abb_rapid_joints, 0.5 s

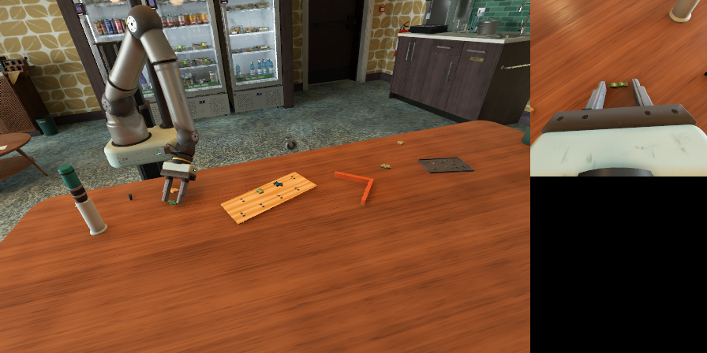R joints -51 41 -7 129 -92 39 -14, 444 181 19, 60 -37 -71, -52 -85 0, 47. Torso joints 474. Base. Camera 1212 367 522, -84 15 -53, 22 97 -8
MoveAbsJ [-50.5,41.4,-6.8,129.0,-92.1,39.1,-13.8], vmax, fine, tool0;
g_MoveTo 47.2;
Set_torso [474.1];
Set_base [0.0,0.0,0.0];

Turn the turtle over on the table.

MoveAbsJ [-50.6,41.9,-6.8,128.9,-92.6,39.1,-13.2], vmax, fine, tool0;
g_MoveTo 44.2;
Set_base [0.0,0.2,0.0];
